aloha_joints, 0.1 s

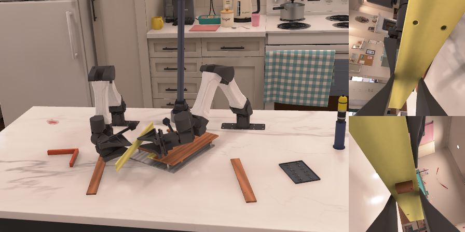R joints 7 38 126 -74 50 98, 523 -96 863, 67 74 1, 10 -10 99, 31. L joints 25 39 104 -40 44 83, 482 -64 871, 30 -94 -15, -9 13 -99, 31. Camera 2036 417 1634, -90 -20 -38, -19 98 -6
[0.433, 0.678, 1.813, -0.694, 0.759, 1.453, 0.41, 0.129, 0.663, 2.192, -1.296, 0.869, 1.719, 0.41]

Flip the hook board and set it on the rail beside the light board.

[0.433, 0.678, 1.813, -0.694, 0.759, 1.453, 0.35, 0.129, 0.663, 2.192, -1.296, 0.869, 1.720, 0.62]
